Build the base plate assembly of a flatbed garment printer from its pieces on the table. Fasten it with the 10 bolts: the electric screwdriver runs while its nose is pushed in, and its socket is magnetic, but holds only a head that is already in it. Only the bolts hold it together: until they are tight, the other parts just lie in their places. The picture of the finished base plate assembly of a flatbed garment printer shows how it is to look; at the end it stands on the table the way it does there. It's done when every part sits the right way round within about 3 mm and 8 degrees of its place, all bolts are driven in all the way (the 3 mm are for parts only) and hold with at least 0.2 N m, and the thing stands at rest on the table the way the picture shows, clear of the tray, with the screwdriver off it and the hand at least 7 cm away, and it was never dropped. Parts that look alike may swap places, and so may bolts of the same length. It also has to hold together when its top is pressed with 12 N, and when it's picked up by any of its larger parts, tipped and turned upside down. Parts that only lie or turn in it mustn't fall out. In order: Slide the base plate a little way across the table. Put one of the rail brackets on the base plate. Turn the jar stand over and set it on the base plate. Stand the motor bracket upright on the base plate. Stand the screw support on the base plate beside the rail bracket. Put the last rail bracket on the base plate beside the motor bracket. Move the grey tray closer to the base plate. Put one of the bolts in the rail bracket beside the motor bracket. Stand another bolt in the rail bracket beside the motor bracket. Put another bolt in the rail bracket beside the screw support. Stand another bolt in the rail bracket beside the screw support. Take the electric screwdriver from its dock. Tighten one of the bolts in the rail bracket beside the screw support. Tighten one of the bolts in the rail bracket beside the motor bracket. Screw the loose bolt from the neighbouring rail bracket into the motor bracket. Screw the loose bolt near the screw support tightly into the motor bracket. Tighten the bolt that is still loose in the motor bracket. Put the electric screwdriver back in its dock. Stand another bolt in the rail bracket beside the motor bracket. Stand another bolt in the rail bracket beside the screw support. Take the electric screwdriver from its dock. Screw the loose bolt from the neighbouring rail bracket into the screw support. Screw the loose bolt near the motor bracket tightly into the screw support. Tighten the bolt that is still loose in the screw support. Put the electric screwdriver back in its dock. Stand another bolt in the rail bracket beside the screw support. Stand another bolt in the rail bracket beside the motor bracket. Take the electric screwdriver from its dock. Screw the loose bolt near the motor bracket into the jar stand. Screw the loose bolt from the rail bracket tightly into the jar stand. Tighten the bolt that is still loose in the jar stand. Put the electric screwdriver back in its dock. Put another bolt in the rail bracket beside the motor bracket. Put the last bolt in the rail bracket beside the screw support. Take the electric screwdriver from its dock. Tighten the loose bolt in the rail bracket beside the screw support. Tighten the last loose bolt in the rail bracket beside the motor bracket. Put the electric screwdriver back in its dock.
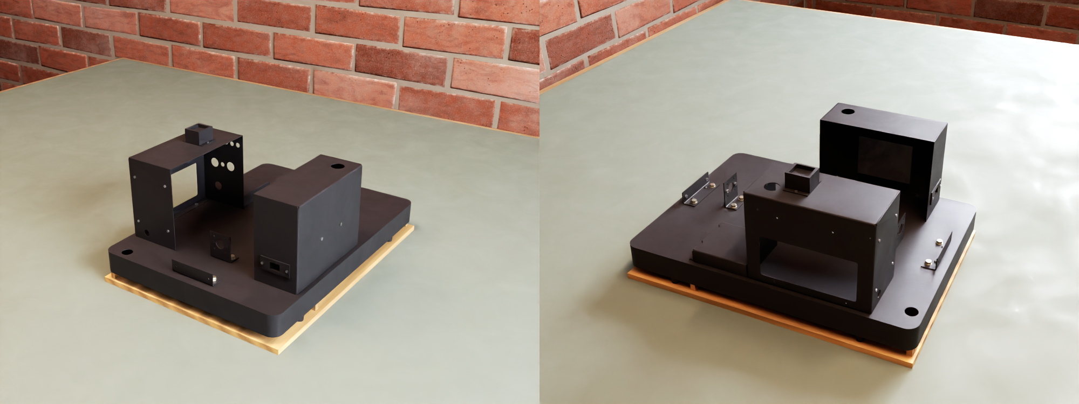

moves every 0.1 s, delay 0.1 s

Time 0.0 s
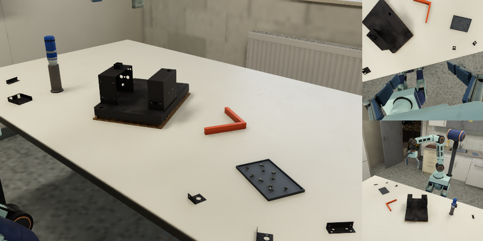C525 R467532475500600500573500432138e381459457

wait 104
R500501501
R499503504500499500500
R497507509500498500494
R494512516500497500500
R492517523500495500487
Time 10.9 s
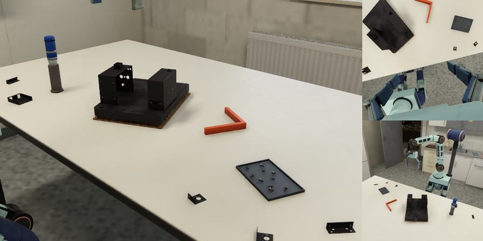C525 R466534477500600500574500433135e381459458

R490523530500494500500
R488526535500493500494
R487528536500492500500
R487528535500492500494
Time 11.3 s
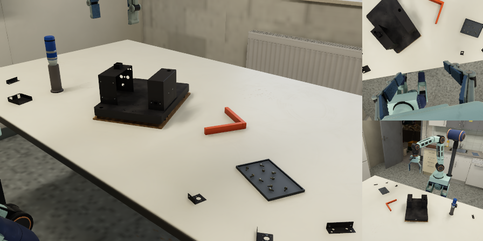C525 R462544491500600500581500441118e382459459

R487529535501493500500
R488528537501493500494
R489528536501492500500
R489528536501492500493
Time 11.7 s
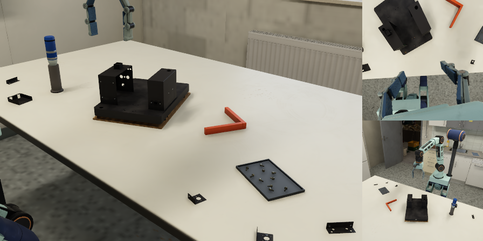C525 R456557507500600500587500450105e388460461

R489527536501493499500
R488528537500492499494
R488529536500492500500
R489527533501493500497
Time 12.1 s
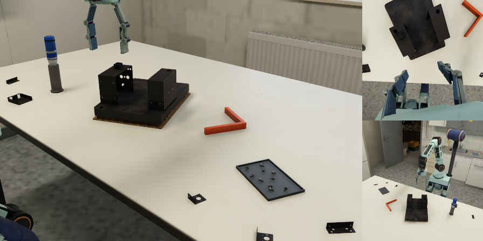C525 R451569523500600499592499461090e398463466

R490522529501494500500e521510510
R492518524501495500500
R496512516501497500500
R497506510
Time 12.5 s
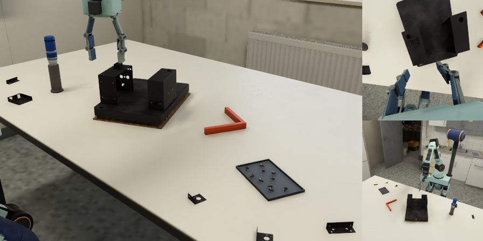C525 R447579535500600500595500469086e405467470

R499502504
R500501501500500500503
R500500500500499500503
R500499500500499500497
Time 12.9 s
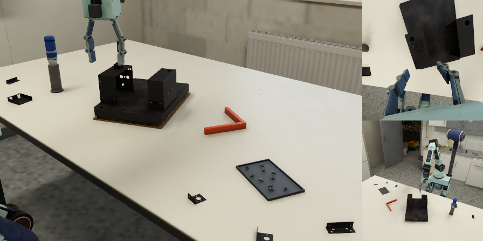C525 R446580536500600500595500470089e406468471

hold
hold
hold
hold
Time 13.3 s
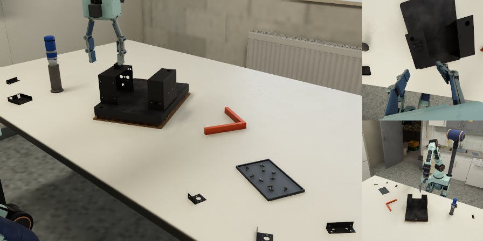C525 R447580536500600500595500470084e406468471

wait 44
R500501500
R500504499
R500508499
R499512498
R499516498
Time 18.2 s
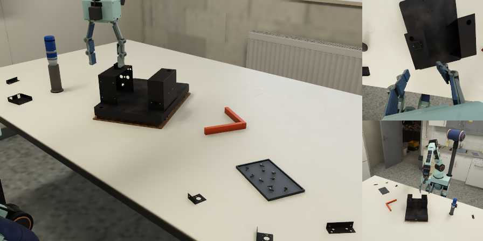C525 R446584536500600500595500470084e407468471

R499517498
R500517499
R500515499
R500512500
